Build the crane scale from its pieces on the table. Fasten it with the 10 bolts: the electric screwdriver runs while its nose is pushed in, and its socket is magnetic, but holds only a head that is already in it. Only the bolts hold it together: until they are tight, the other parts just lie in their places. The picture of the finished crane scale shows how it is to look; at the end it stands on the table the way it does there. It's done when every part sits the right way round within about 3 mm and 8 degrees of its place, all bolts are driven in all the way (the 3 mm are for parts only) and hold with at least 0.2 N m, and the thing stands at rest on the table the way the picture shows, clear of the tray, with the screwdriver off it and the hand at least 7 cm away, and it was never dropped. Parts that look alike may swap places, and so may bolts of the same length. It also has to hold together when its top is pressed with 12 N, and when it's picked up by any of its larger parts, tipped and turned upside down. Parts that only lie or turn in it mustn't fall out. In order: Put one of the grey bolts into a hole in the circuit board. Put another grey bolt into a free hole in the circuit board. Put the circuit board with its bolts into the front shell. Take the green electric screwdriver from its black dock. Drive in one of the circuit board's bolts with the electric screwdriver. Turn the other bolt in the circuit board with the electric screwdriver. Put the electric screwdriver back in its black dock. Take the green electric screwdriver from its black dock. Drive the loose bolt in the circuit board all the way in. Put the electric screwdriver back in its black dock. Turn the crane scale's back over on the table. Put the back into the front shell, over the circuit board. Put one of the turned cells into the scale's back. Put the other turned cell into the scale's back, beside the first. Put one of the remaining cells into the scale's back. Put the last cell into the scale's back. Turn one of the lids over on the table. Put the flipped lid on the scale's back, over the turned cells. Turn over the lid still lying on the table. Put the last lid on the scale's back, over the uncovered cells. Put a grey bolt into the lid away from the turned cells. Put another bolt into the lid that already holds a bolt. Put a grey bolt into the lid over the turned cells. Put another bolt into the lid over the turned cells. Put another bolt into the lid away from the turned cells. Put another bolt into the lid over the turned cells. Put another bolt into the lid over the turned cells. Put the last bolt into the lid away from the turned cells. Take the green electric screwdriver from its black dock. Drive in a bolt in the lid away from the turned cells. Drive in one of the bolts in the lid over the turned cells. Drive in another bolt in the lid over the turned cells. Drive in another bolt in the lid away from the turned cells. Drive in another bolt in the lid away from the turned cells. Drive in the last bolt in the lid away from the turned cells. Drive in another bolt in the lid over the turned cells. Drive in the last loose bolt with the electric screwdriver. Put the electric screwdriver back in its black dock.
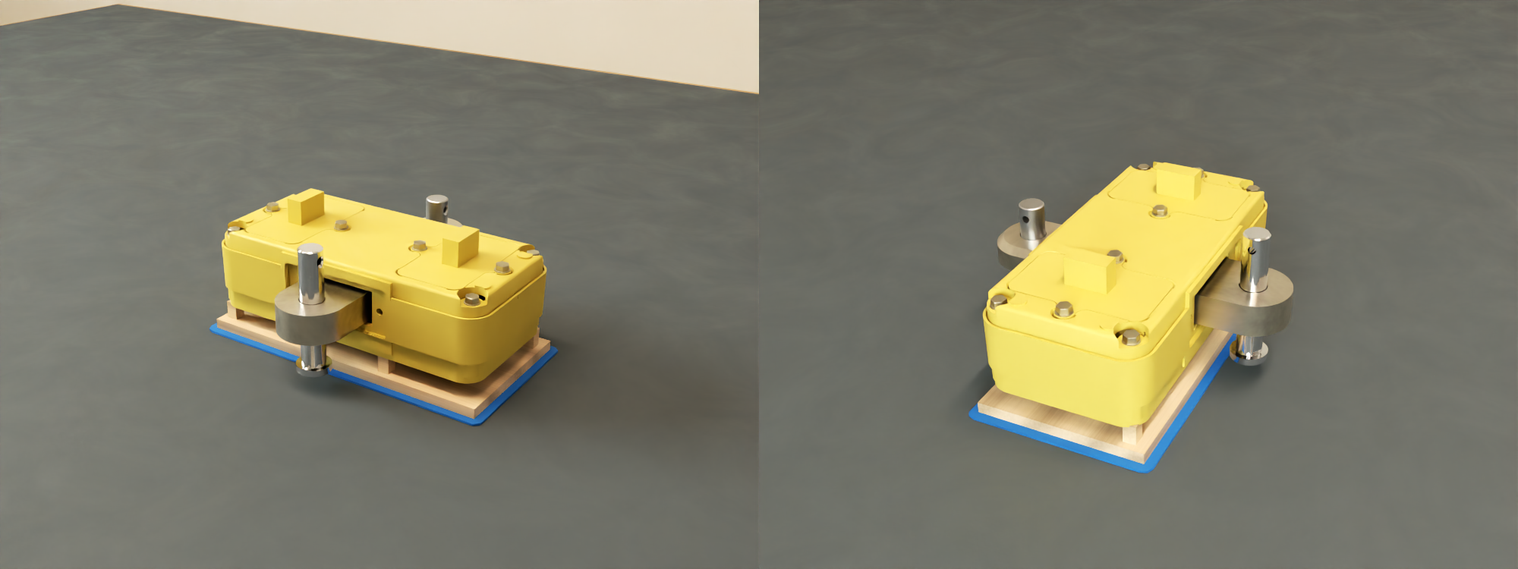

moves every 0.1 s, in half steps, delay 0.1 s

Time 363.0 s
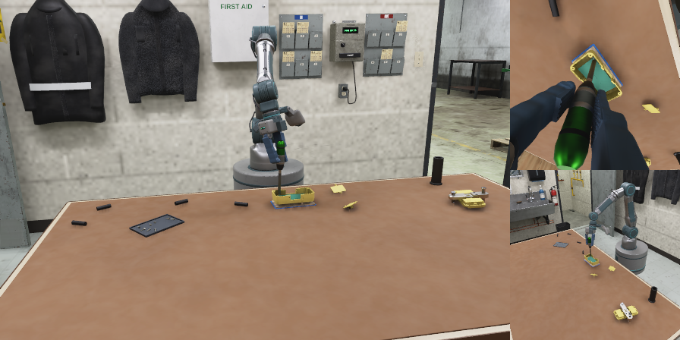C516 R522600613523595481566499575029e508491708

R496498502
hold
R496500502
hold
hold
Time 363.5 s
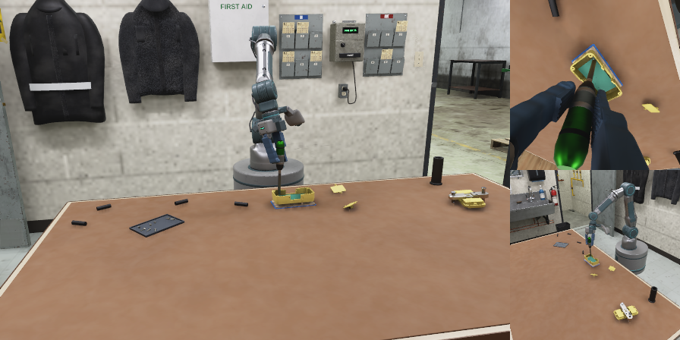C516 R522600613523595481566499575029e508491708

hold
hold
hold
hold
R500500502
R502502502
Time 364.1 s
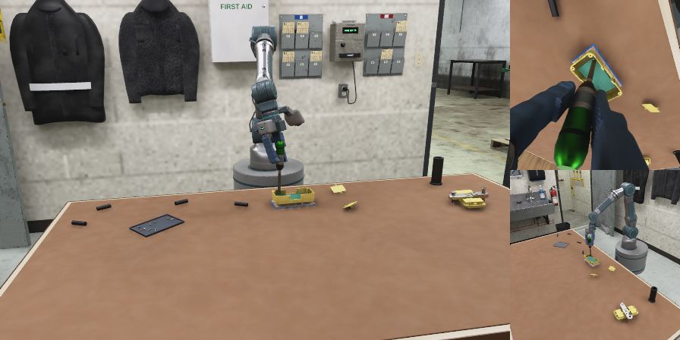C516 R522600613523595481566499575029e508491708

hold
R502502504
hold
R500502506
R498502504
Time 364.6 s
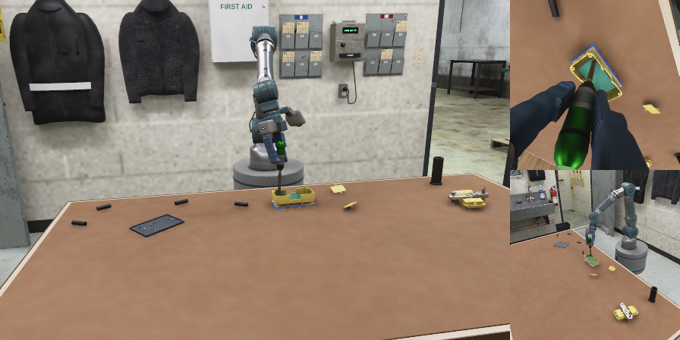C516 R522600613522596481566500575029e508491708

R496504504
R494504504
R494502502
R494502502
R496504500
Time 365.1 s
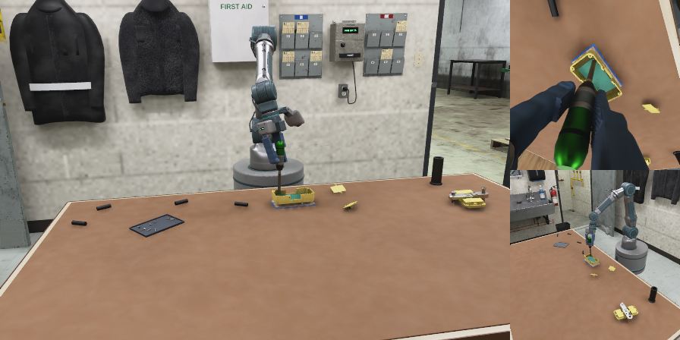C516 R522600613524595481566499575029e508491708

R496504498
R498504498
R500504498
hold
R502502500
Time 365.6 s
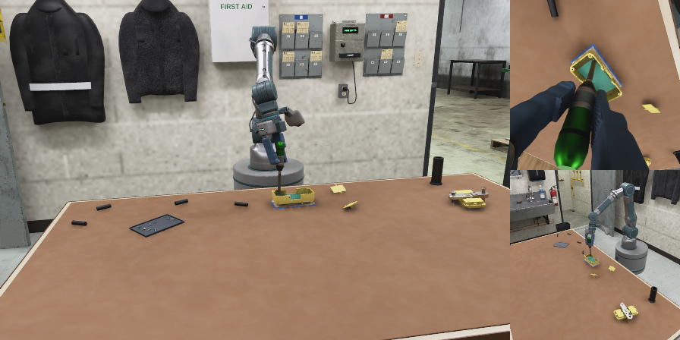C516 R522600613523596482566498575029e508491707

R502502502
R502504502
R502504504
R500502504
R496502502
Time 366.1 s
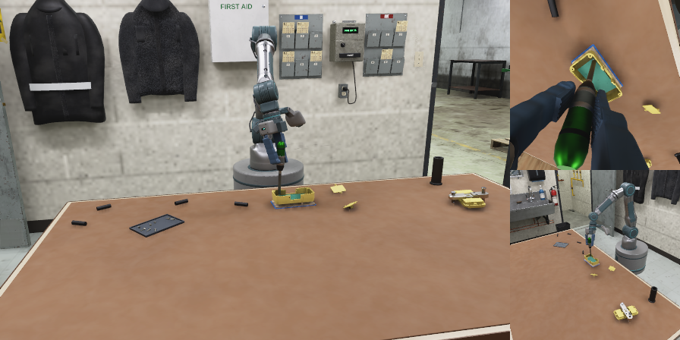C516 R522600613522596481566500575029e508491708

hold
hold
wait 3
R498504502
R498506502
hold
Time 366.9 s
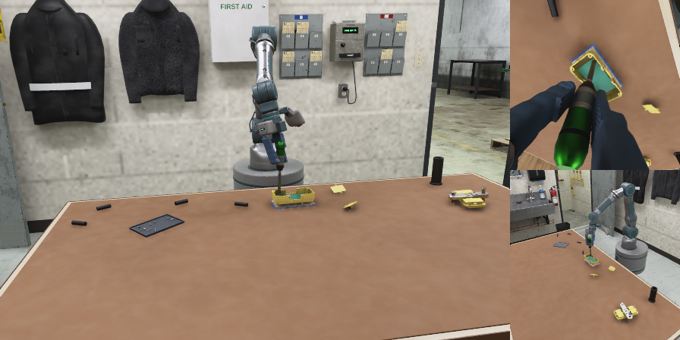C516 R522600613523595481566499575029e508491708

R498506502
R498508502
hold
hold
R498508502
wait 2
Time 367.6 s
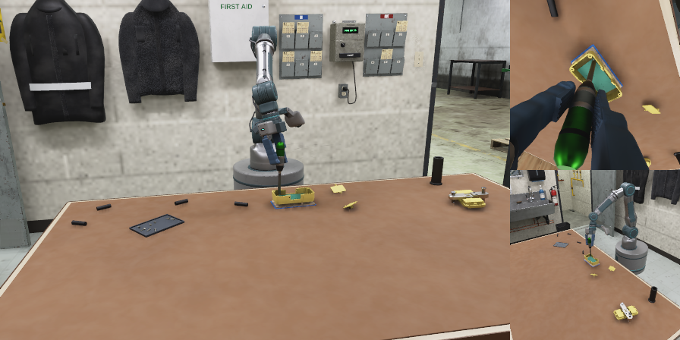C516 R522601613523595481566499575029e508491707

hold
hold
hold
R500510502
hold
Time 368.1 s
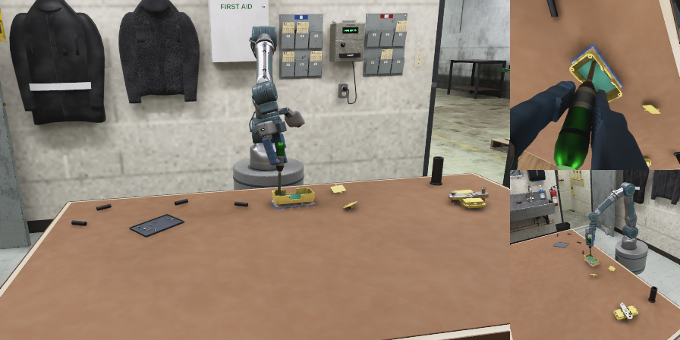C516 R522601613523595481566499575029e508491707

R498508502
hold
hold
hold
hold
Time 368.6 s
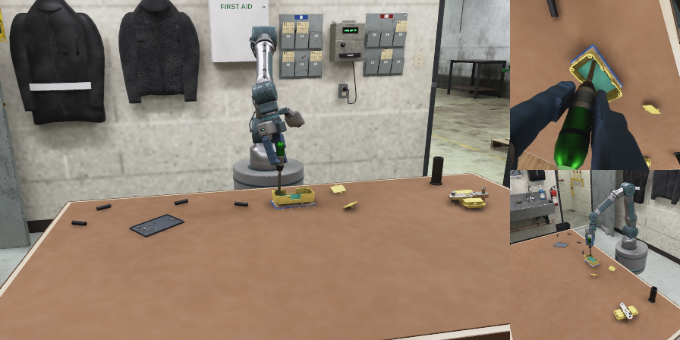C516 R522601613523595481566499575029e508491707

hold
hold
R498506500
hold
R498504498
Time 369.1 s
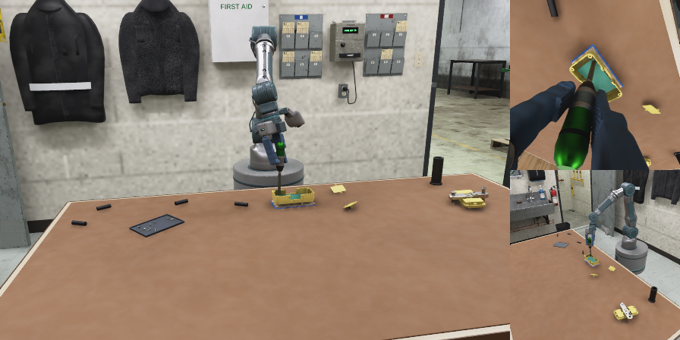C516 R522601613523595481566499575029e508491707

R498504498
R498502498
R500504498
R502504500
R504502502
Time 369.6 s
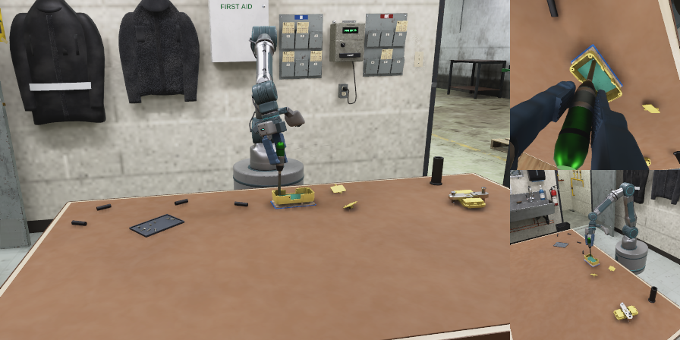C516 R522601613523596482566498575029e508491706

R504502504
R502504506
R500504506
R498502506
R496502506
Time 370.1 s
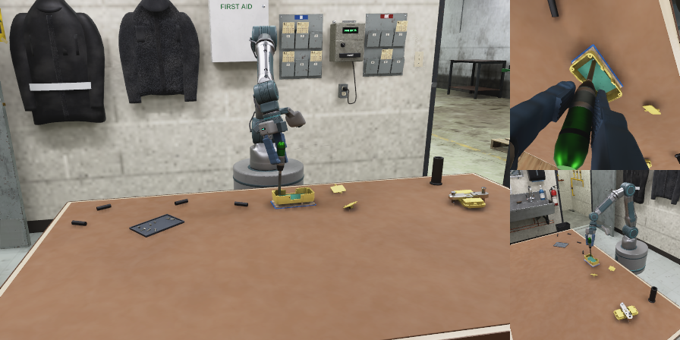C516 R522601613522596481566500575029e508491708

R496504506
R494504504
R492504502
R492504500
R494504498
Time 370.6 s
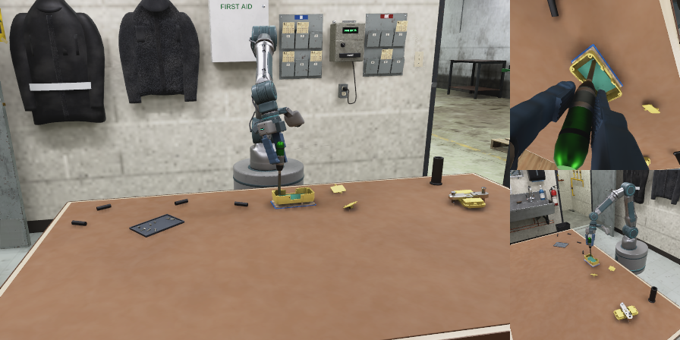C516 R522600613524595480566499575029e508491708

R496504496
R498504496
R500502496
R502502498
R504504500
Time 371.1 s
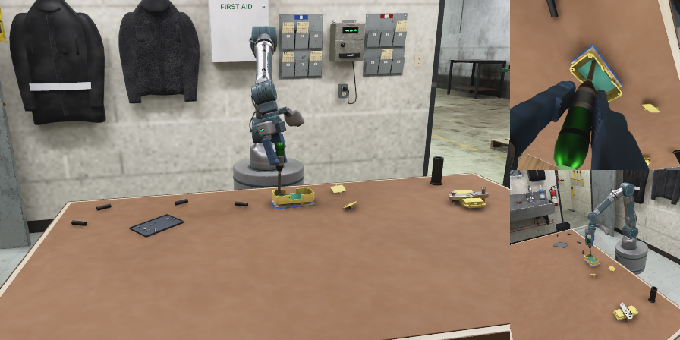C516 R522600613524596483566497575029e508491706

R506504502
R504502504
R504502506
R500502506
R496502502
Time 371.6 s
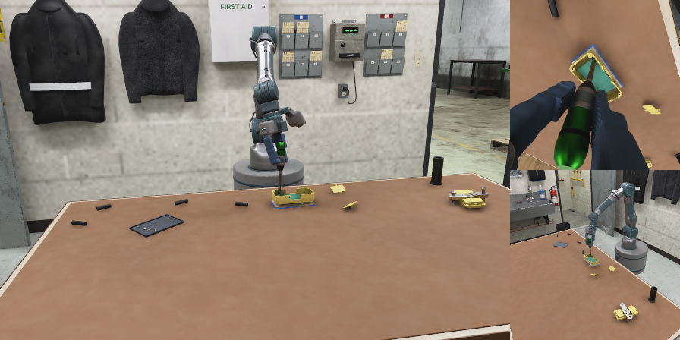C516 R522600613522596481566500575029e508491708

hold
hold
R498504502
hold
hold
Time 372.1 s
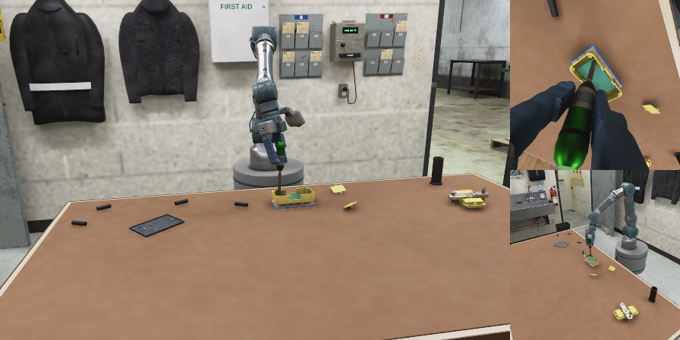C516 R522600613523596481566499575029e508491708

hold
R498504502
R498506502
R498508502
hold
hold
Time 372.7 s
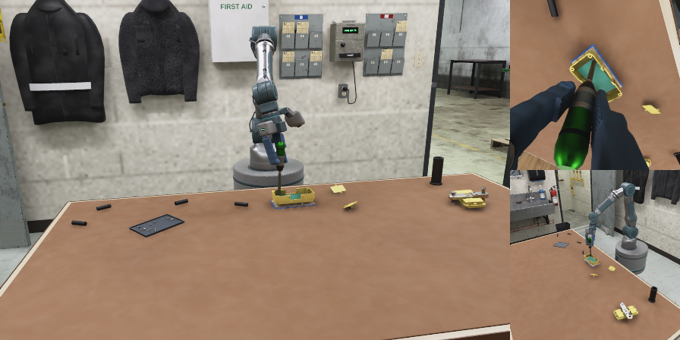C516 R522601613523595481566499575029e508491708

R498508502
hold
hold
hold
hold
R498510502
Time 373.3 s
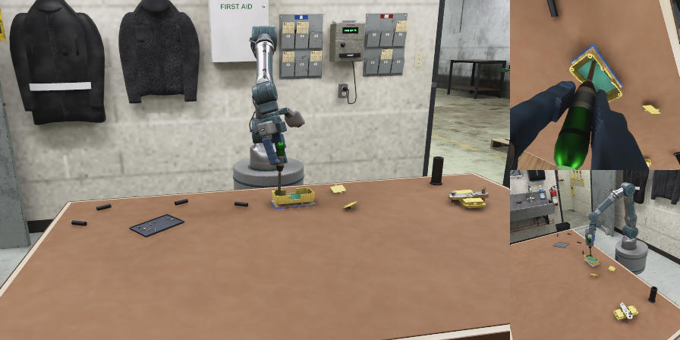C516 R522601613523595481566499575029e508491707

hold
hold
R500508502
hold
hold
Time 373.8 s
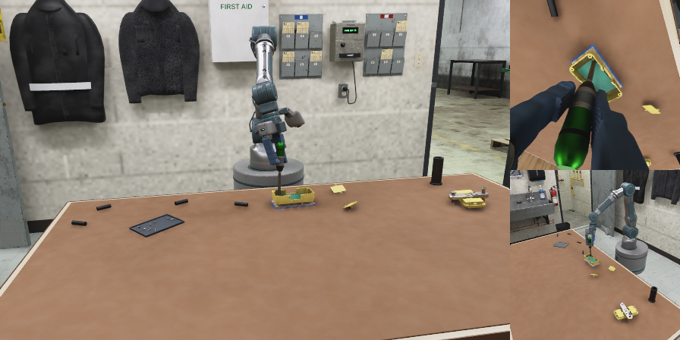C516 R522601613523595481566499575029e508491707

hold
hold
hold
hold
hold
R498508500
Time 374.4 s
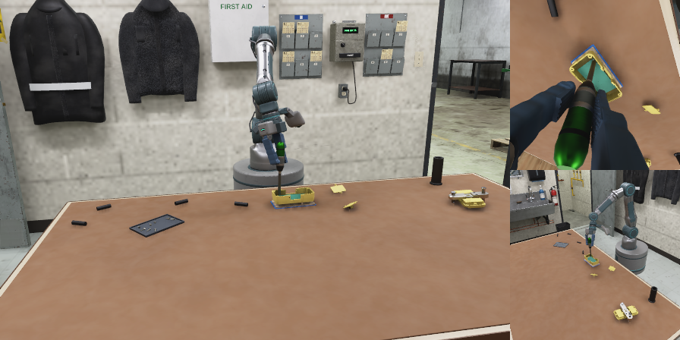C516 R522601613523595481566499575029e508491707

R498506500
R496504498
R496504498
R496504496
R500504496
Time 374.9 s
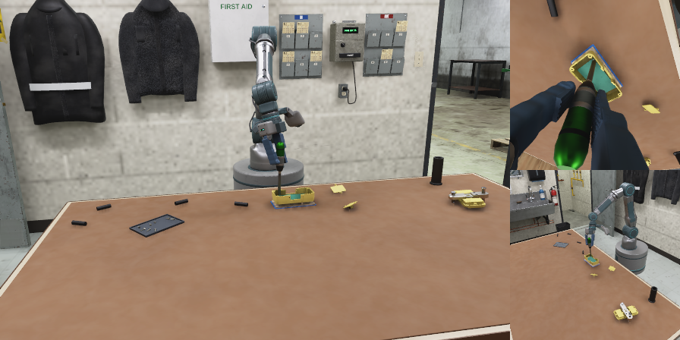C516 R522601613523596482566498575029e508491707

R502504498
R504502500
R504502504
R504504506
R502504508
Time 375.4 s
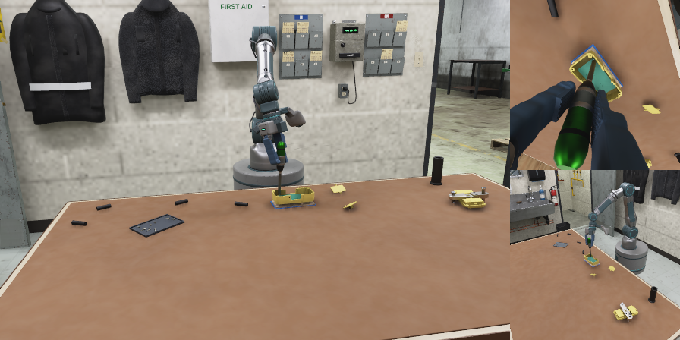C516 R522601613522596482566499575029e508491707

R500502508
R498502508
R496504508
R494504506
R492504504
